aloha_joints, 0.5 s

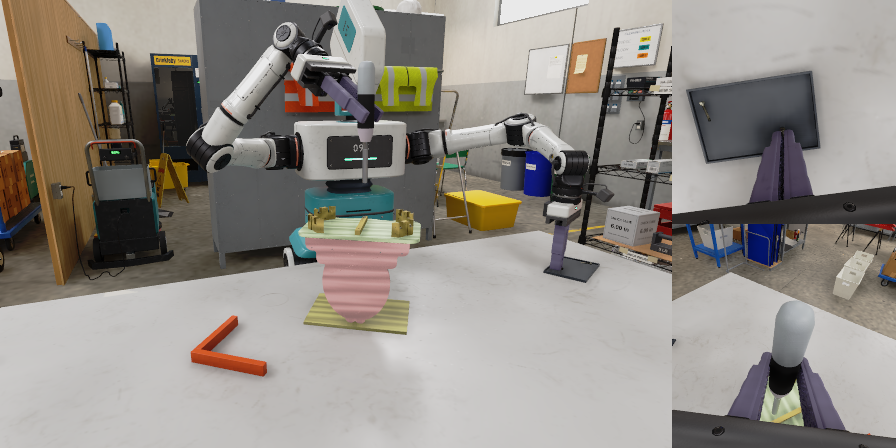R joints 95 38 -42 102 -105 91 28, 554 -132 392, 71 42 -57, 50 -86 -1, 32. L joints 112 54 -124 80 -74 77 51, 515 403 15, 0 0 -100, 52 -85 0, 2. Torso joints 208. Base. Camera 1328 -427 409, -92 27 -27, 29 96 0
[1.960, 0.950, -2.168, 1.390, -1.297, 1.350, 0.891, 0.02, 1.664, 0.668, -0.735, 1.776, -1.836, 1.593, 0.489, 0.25, 0.208, 0.000, 0.000, 0.000]

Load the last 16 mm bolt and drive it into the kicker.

[1.981, 0.962, -2.161, 1.405, -1.298, 1.364, 0.896, 0.00, 1.665, 0.668, -0.734, 1.778, -1.836, 1.593, 0.492, 0.00, 0.208, 0.000, 0.000, 0.000]
